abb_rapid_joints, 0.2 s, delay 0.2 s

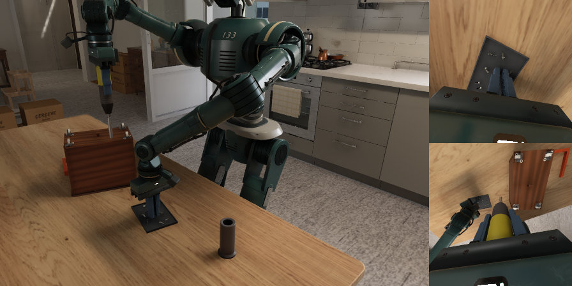R joints 119 20 -111 84 -62 84 67, 493 -79 368, 0 0 -100, -17 -98 0, 38. L joints 79 21 -117 79 -96 57 -26, 474 110 26, 0 0 -100, 100 2 0, 6. Torso joints 449. Base. Camera 886 822 577, -63 -68 -38, -74 68 1
T_ROB_R: MoveAbsJ [118.8,20.4,-111.2,83.9,-62.0,83.6,66.9], vmax, fine, tool0;
T_ROB_R: g_MoveTo 37.6;
T_ROB_L: MoveAbsJ [78.8,20.9,-117.3,79.2,-96.0,57.1,-26.2], vmax, fine, tool0;
T_ROB_L: g_MoveTo 6.3;
Set_torso [448.6];
Set_base [0.0,0.0,0.0];

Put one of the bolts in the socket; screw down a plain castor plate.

T_ROB_R: MoveAbsJ [118.9,20.4,-111.1,83.9,-62.0,83.7,66.9], vmax, fine, tool0;
T_ROB_R: g_MoveTo 0.9;
T_ROB_L: MoveAbsJ [77.7,20.6,-117.5,78.0,-96.6,56.3,-26.2], vmax, fine, tool0;
T_ROB_L: g_MoveTo 8.2;
Set_base [-0.2,0.0,0.0];
